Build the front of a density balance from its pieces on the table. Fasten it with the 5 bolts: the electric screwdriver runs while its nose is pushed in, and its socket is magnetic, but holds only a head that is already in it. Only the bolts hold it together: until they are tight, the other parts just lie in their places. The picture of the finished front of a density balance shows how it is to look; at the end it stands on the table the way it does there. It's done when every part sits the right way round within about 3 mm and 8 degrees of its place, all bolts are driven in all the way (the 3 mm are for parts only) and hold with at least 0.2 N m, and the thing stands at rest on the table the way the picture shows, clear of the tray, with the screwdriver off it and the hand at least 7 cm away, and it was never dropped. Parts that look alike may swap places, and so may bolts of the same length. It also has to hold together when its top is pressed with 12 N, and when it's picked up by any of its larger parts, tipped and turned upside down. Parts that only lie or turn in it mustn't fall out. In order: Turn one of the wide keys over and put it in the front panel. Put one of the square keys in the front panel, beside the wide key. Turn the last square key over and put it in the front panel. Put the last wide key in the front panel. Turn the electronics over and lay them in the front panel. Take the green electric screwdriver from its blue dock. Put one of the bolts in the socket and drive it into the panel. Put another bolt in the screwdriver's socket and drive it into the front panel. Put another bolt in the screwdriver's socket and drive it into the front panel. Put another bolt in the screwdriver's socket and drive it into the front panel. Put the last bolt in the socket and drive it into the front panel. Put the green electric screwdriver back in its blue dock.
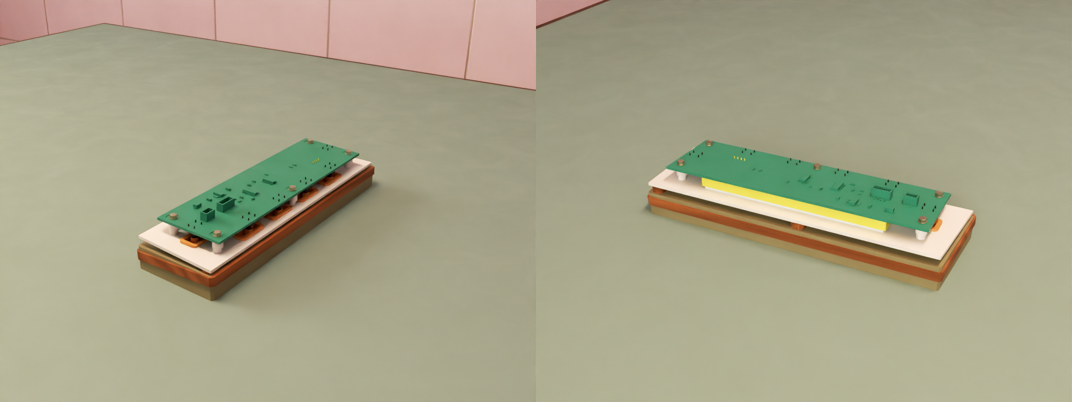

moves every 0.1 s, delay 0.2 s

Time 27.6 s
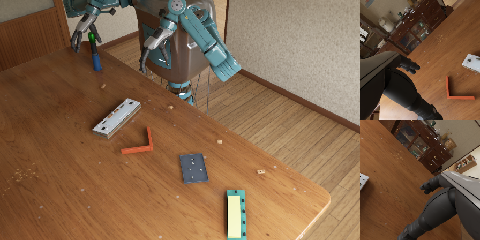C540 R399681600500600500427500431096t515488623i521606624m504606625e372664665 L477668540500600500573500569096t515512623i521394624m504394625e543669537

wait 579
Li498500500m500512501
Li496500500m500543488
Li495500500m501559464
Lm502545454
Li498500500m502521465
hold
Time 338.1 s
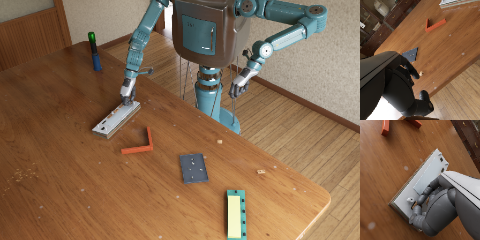C540 R439751588499598518453515413001t518534607i519554608m507544565e445711673 L564723562500600501573500568018t517476606i517430607m506456574e644656609

hold
hold
hold
Rt500505498i501496498
hold
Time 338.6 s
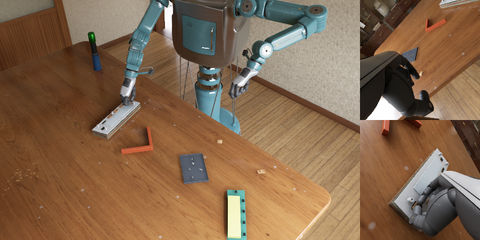C540 R439751588499598518453515413000t518534607i519553608m507544565e445711673 L564723562500600501573499568018t517476606i517430607m506456574e644656609

hold
hold
hold
hold
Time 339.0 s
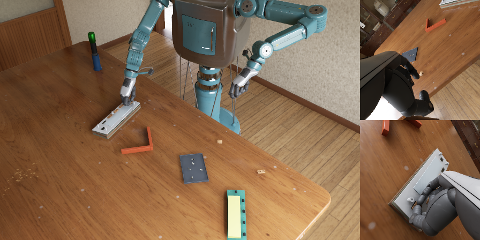C540 R439751588499598518453515413000t518535607i520553608m507544565e445711673 L564723562500600501573499568018t517476606i517430607m506456574e644656609

hold
hold
hold
hold
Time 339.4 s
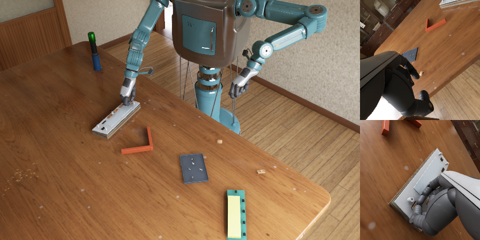C540 R439751588499598518453515413000t518535607i520553607m507544565e445711673 L564723562500600501573499568018t517476606i517430607m506456574e644656609

hold
hold
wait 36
R500500500499499500500
R499500499496498499500
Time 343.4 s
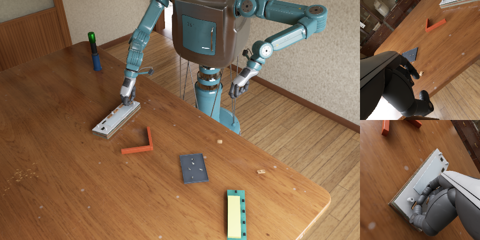C540 R439751588499598518453515413000t518535607i520553607m507544565e445711673 L564723562500600501573499568018t517476606i517430607m506456574e644656609

R499499499493496499500
R499499500491494499500
R499500500490493499500
R499501499491494498500
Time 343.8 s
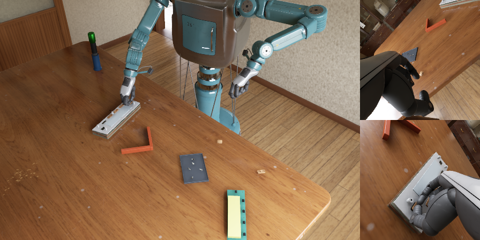C540 R439751588500599510457509410000t518535607i520553607m507544565e444713675 L564723562500600501573499568018t517476606i517430607m506456574e644656609

R498500499493496499500
R499500499496498500500
hold
hold
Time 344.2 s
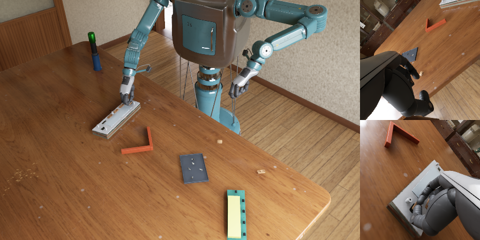C540 R438751587501600499464499407000t518535607i520553607m507544565e442716681 L564723562500600501573500568018t517476606i517430607m506456574e644656609

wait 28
Rt501504498
hold
hold
hold
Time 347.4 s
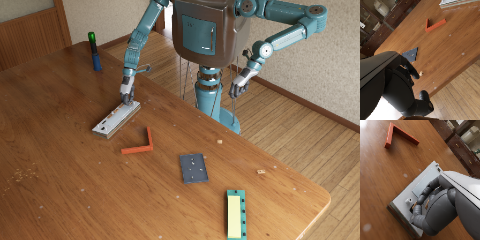C540 R438751587501600498464499407000t518535607i520553607m507544565e442716682 L564723562500600501573499568018t517476606i517430607m506456574e644656609

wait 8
R500501500
hold
R500502500
R500502500
hold
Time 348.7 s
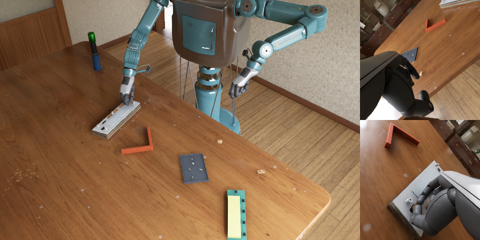C540 R438751587501600498464499407000t518535607i520553607m507544565e442716682 L564723562500600501573499568018t517476606i517430607m506456574e644656609

R500502500
hold
hold
R499502499
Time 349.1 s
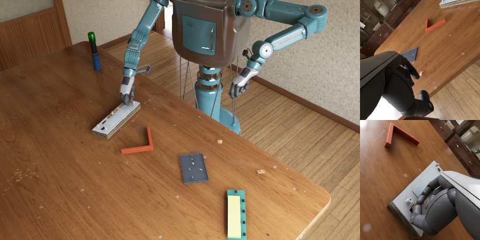C540 R438751587501600498464499407000t518535607i520552607m507544565e442716682 L564723562500600501573500568018t517476606i517430607m506456574e644656609

R499502498
R500501499i500497499
R501501500
R502501502
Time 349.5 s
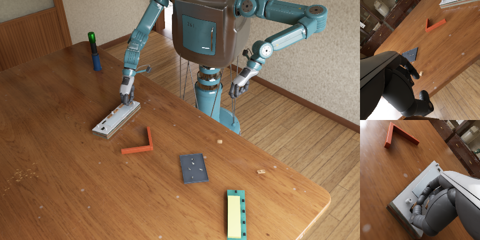C540 R438752587501600498464499407000t518534607i520552607m507544565e442716682 L564723562500600501573500568018t517476606i517430607m506456574e644656609

R501502503
hold
R499502502
R498502501
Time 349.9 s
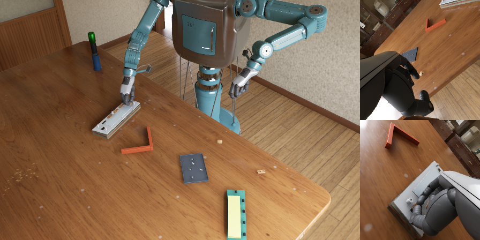C540 R439751587501600498464499407000t518535607i519552607m507544565e442716682 L564723562500600501573500568018t517476606i517430607m506456574e644656609

R497502500
R497502499
R499502498
R500501498
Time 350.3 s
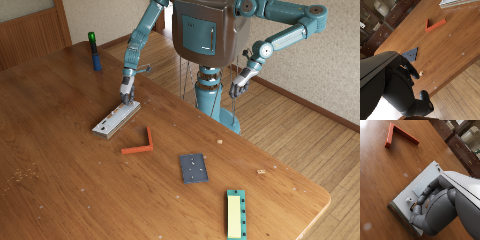C540 R438751587501600498464499407000t518535607i519552607m507544565e442716682 L564723562500600501573500568018t517476606i517430607m506456574e644656609

hold
R501502500
Rt500505498
hold
hold
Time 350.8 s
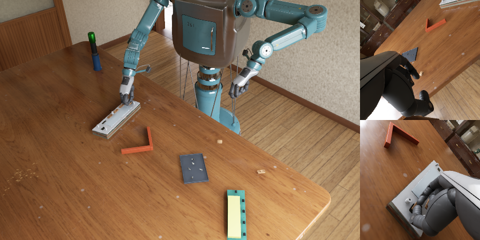C540 R438751587501600498464499407000t518534607i519552607m507544565e442716682 L564723562500600501573500568018t517476606i517430607m506456574e644656609

hold
hold
Re518511498
hold
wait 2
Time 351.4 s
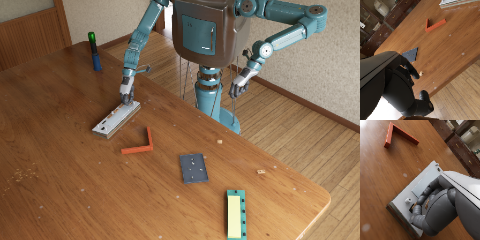C540 R438751587501600498464499407000t518534607i519552607m507544565e445718681 L564723562500600501573499568018t517476606i517430607m506456574e644656609

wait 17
Rt500505497
hold
hold
Ri500498500
hold
hold
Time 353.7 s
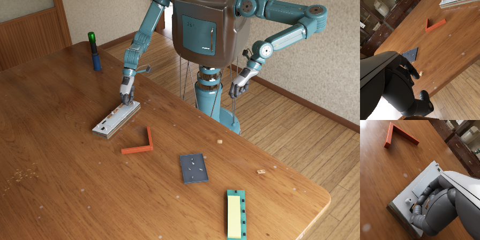C540 R438751587501600498464499407000t518535607i519552607m507544565e447719681 L564723562500600501573500568018t517476606i517430607m506456574e644656609

hold
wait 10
R500500501
R501498501e496497501
R501497500500499500500
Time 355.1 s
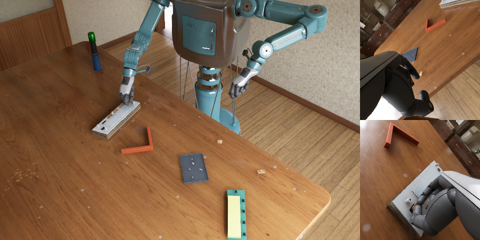C540 R438751587501600498464499407000t518535607i519552607m507544565e447719681 L564723562500600501573500568018t517476606i517430607m506456574e644656609

R501497500500498500500e492496501
R501498501
R501499501501499500500
R501499501500499500500
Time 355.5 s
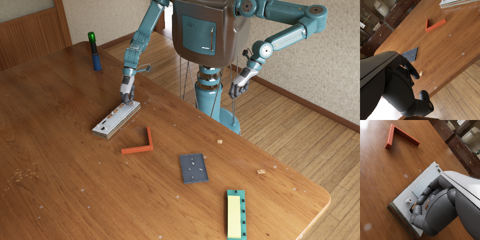C540 R439751587501600498465499406000t518535607i519552608m507544565e445717682 L564723562500600501573499568018t517476606i517430607m506456574e644656609

R501500500500499500500
R500500500
hold
hold
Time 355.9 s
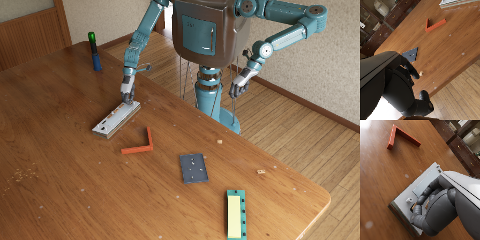C540 R439750587501600499467499406000t518535607i519552608m507544565e444717682 L564723562500600501573500568018t517476606i517430607m506456574e644656609

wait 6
Ri501497499
hold
hold
hold
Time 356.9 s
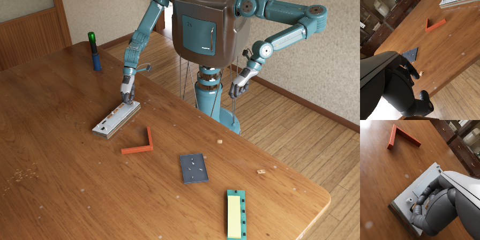C540 R439750587501600499467499406000t518535607i519552608m507544565e444717682 L564723562500600501573499568018t517476606i517430607m506456574e644656609

hold
hold
Ri500497498
hold
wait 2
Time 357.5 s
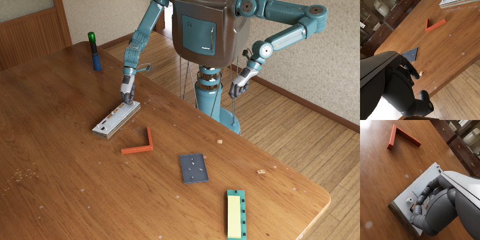C540 R439750587501600499467499406000t518535607i520552608m507544565e444717682 L564723562500600501573499568018t517476606i517430607m506456574e644656609

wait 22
R500501499
R499502499
hold
R500502500
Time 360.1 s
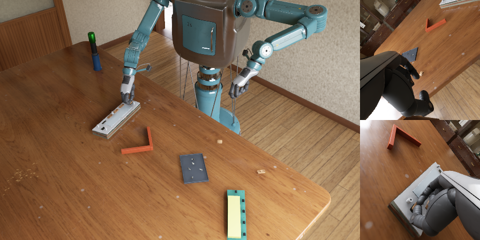C540 R439751587501600499467499406000t518535607i519552608m507544565e444717682 L564723562500600501573499568018t517476606i517430607m506456574e644656609

R500502500
R500502500
R500502500
hold
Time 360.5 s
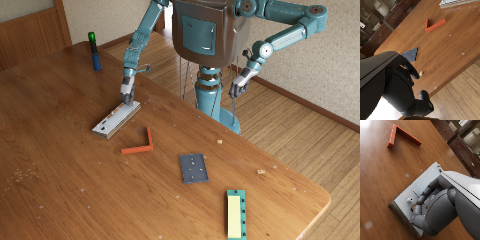C540 R439751587501600499467499406000t518535607i519552608m507544565e444717682 L564723562500600501573500568018t517476606i517430607m506456574e644656609

R500502499
R500502498
hold
R501502500
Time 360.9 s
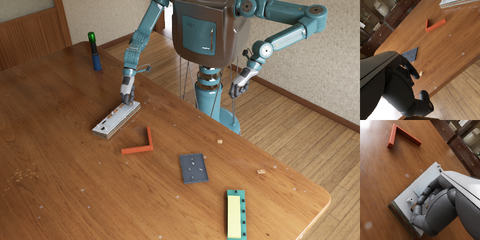C540 R439751587501600499467499406000t518534607i519552607m507544565e444717682 L564723562500600501573500568018t517476606i517430607m506456574e644656609

R502502502
R502502503
R501502503
R499502502
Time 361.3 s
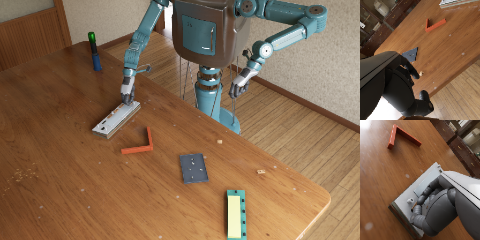C540 R439751587501600499467499406000t518535607i519552607m507544565e444717681 L564723562500600501573499568018t517476606i517430607m506456574e644656609

R498502502
R498502501
R498501499
R498502498
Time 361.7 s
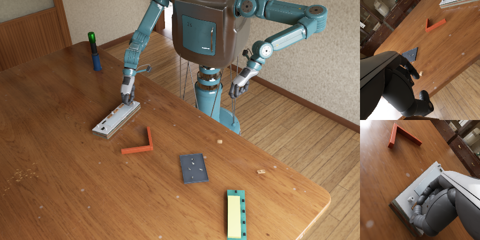C540 R439752587501600499467499406000t518535607i519552607m507544565e444718682 L564723562500600501573499568018t517476606i517430607m506456574e644656609

R499501497
R500501497
R500501498
R500501499
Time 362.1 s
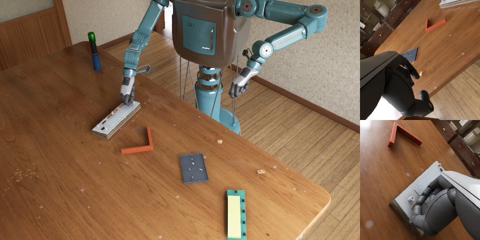C540 R439752587501600499467500406000t518534607i519552607m507544565e444717682 L564723562500600501573500568018t517476606i517430607m506456574e644656609

R500501500
hold
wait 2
Re516507497
hold
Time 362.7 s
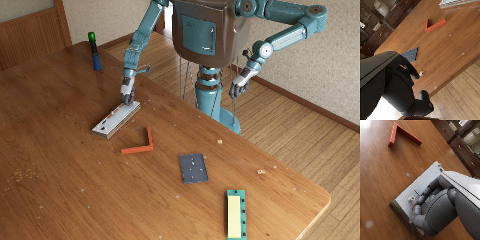C540 R439752587501600499467499406000t518534607i519552607m507544565e444718682 L564723562500600501573500568018t517476606i517430607m506456574e644656609

hold
hold
hold
hold
hold
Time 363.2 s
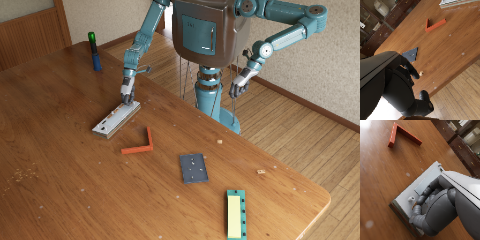C540 R439752587501600499467499406000t518534607i519552607m507544565e448719681 L564723562500600501573500568018t517476606i517430607m506456574e644656609

hold
hold
hold
hold
Ri500497499
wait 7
Rt499506497
hold
hold
hold
hold
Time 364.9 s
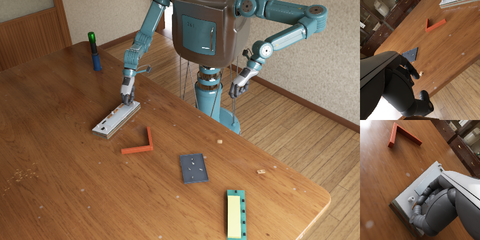C540 R439752587501600499467499406000t518534607i519552607m507544565e448719681 L564723562500600501573500568018t517476606i517430607m506456574e644656609

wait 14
Rt500503499i500499500
Rt500499500i500501500
hold
Rt500498500i500502500
Rt500497500i499503500
Rt500496500i499505501
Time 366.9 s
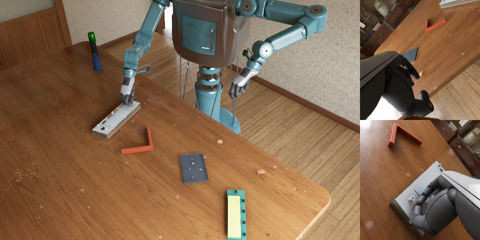C540 R439752587501600499467499406000t518534607i519552607m507544565e448719681 L564723562500600501573500568018t517476606i517430607m506456574e644656609

Rt499490500i498515501m500500502
Rt498487500i497521500m500501504
Rt498485501i497521500m500500506
R500499500t498486500i499510500m500500506
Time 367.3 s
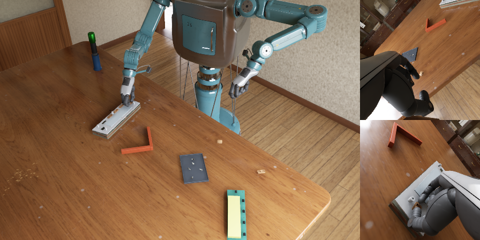C540 R439753587501600499467499406010t518528606i518561607m507544566e448719681 L564723562500600501573499568018t517476606i517430607m506456574e644656609

Rt498487500i498510502m499499505
Rt500501500i499504502
Rt501507499i500498501m500499502
Rt501508499i500496501m500500501
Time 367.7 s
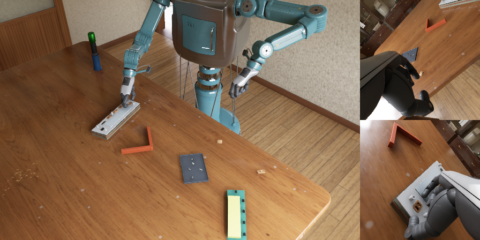C540 R439752587501600499467499406029t516515607i516575607m506544573e448719681 L564723562500600501573500568018t517476606i517430607m506456574e644656609

hold
Ri500497500
Ri500498500
hold
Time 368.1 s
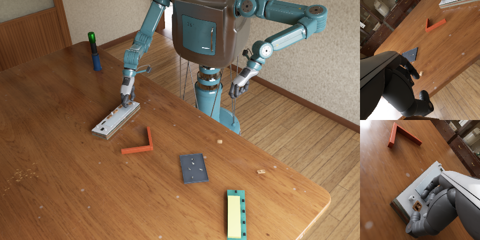C540 R439752587501600499467499406019t517523606i517571608m506544574e448719681 L564723562500600501573499568018t517476606i517430607m506456574e644656609

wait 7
Ri500501500
hold
hold
hold
R500499500
R501497500
R500493499e493496500
R500490500
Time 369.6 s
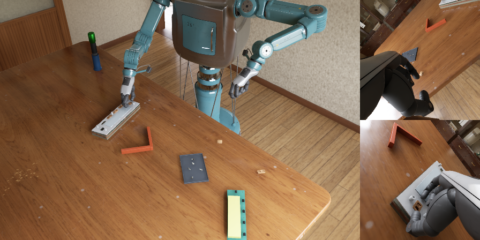C540 R439752587501600499467499406019t517523606i517571607m506544574e448719681 L564723562500600501573499568018t517476606i517430607m506456574e644656609

R498486501e489493499
R497480502
R496476502501500501500
R495475502
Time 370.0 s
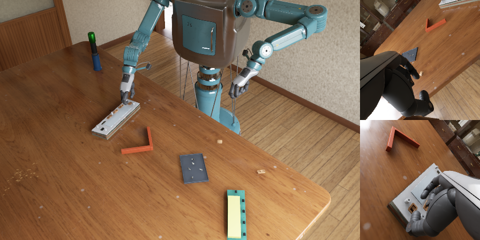C540 R439747587501600499467499406019t517523606i517571608m506544574e445718681 L564723562500600501573499568018t517476606i517430607m506456574e644656609

R495480501
R497489500
hold
hold
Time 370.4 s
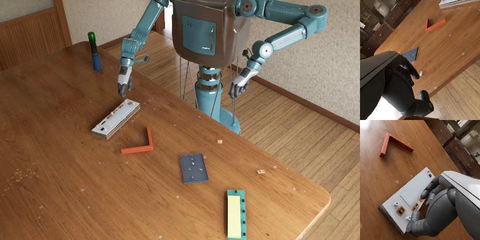C540 R437738588500600500467500406019t517523606i517571608m506544574e442714679 L564723562500600501573500568018t517476606i517430607m506456574e644656609

R500500500
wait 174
L498502497500498500500i500501500
L493508487500493500500
L488514475500488500500t500497500i500503500
L483519465500484500500t500496499i500503499m500500499
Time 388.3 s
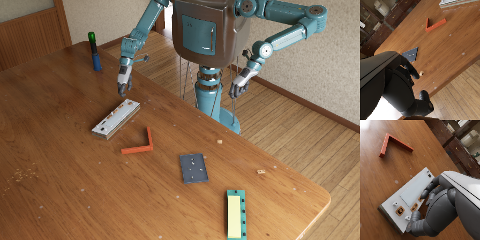C540 R437738588500600500467500406019t517523606i517571608m506544574e442714679 L563723562500600501572500569018t517476606i517430607m506456574e644657609

L480520460500482500500t500491497i501508497m500500497e469554479
L479520459499481500500t501487495i502512495
L480520459499481499500t501489496m500500497
L481523462499480499500t500506503i499495503m500500502
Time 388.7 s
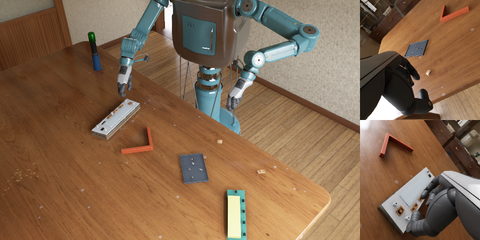C540 R437738588500600500467500406019t517523606i517571608m506544574e442714679 L557731548499600502556499583011t517472605i518434606m506456573e636677601

L482525465499481500500
L486526472498484500500
L490523480498487499500t500504501
L495513490
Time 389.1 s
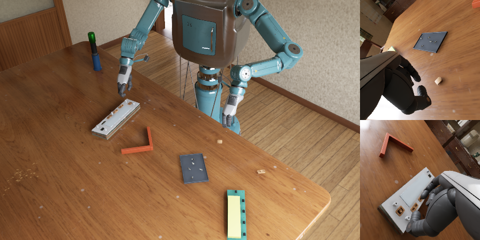C540 R437738588500600500467500406019t517523606i517571608m506544574e442714679 L549740532499600502531499595008t517469605i518436607m506457573e618693594

L499505497499498500500
hold
L500500500
hold
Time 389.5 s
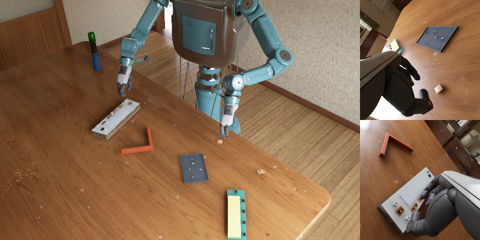C540 R437738588500600500467500406019t517523606i517571608m506544574e442714679 L546746526500600500519500598013t518473607i517433608m506457574e611698593

hold
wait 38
L497508501
L494518502
L493523502
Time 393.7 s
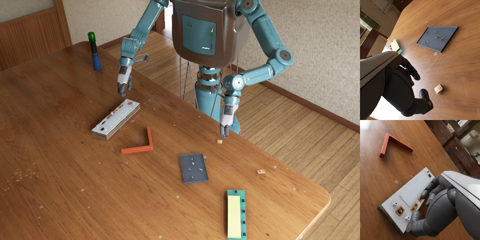C540 R437738588500600500467500406019t517523606i517571608m506544574e442714679 L546746526500600500519500598013t518473607i517433608m506457574e611698593

L494522502
L496518502
L498513501
L499509500
